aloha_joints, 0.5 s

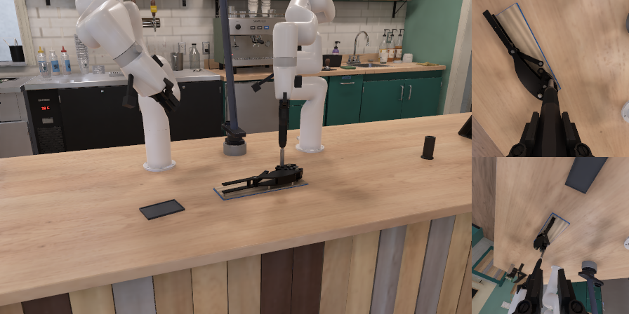R joints 44 -23 -54 120 17 84 44, 430 -329 1079, -8 59 -80, -82 -49 -29, 19. L joints 13 -19 28 132 9 66 103, 337 64 1004, 0 0 -100, -92 38 0, 28. Camera 1464 -474 1268, -90 29 -32, 31 95 -1
[0.231, -0.337, 0.486, 2.296, 0.161, 1.150, 1.803, 0.32, 0.759, -0.402, -0.949, 2.094, 0.293, 1.467, 0.765, 0.21]

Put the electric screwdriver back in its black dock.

[0.229, -0.348, 0.480, 2.288, 0.163, 1.170, 1.796, 0.14, 0.759, -0.402, -0.949, 2.093, 0.293, 1.468, 0.766, 0.21]
